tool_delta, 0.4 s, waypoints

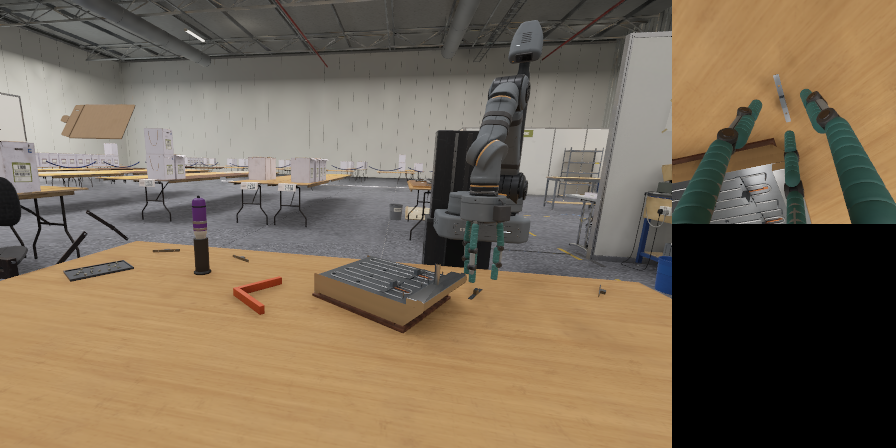R 368 269 774, 3 100 -2, 98 -3 -22, 62. Base. Camera 1086, 0 19 98, 100 -2 0

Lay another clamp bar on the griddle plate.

R500500507503502499500
